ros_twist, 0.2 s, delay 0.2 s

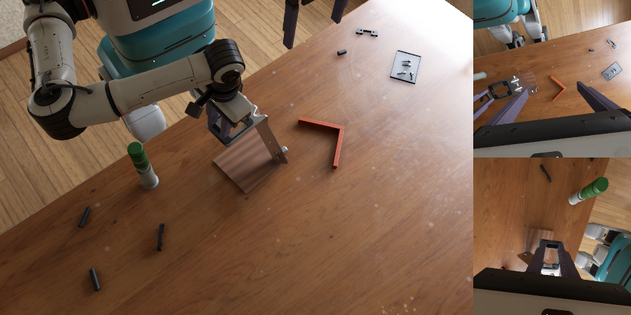R 412 -50 980, -11 -2 -99, -98 -17 12, 31. L 375 230 1097, 0 0 -100, 0 100 0, 128. Base. Camera 868 -302 1828, -38 25 -89, 55 83 0

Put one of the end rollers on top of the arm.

right_twist: {linear: {x: -0.001, y: 0.000, z: -0.004}, angular: {x: 0.00, y: 0.00, z: 0.00}}
right_gripper: {position: 0.028}
left_twist: {linear: {x: 0.000, y: 0.000, z: 0.000}, angular: {x: 0.00, y: 0.00, z: 0.00}}
left_gripper: {position: 0.128}
cmd_vel: {linear: {x: 0.000, y: 0.000}, angular: {z: 0.00}}
